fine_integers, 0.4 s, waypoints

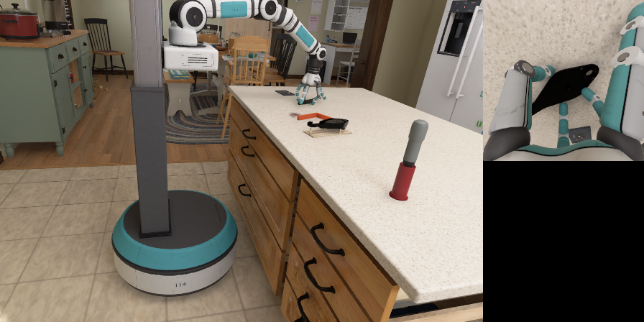R 723 243 778, -4 5 -100, -51 86 7, 70, tips 0 -37 147, 112 -36 130, 26 34 148, -29 40 146, -112 -36 130. Base. Camera -51 -1357 1184, 23 88 -41, 97 -23 6
72338,24329,77813,8308,-30004,-977,7010,0,-3660,14697,11224,-3639,12980,2555,3433,14819,-2912,4034,14641,-11170,-3617,13033,0,0,0

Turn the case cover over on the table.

72460,24169,77179,8343,-30140,-785,4510,0,-2121,14073,10723,-3539,13380,1519,2066,14227,-2098,3005,14342,-10770,-3517,13433,4,-1,0
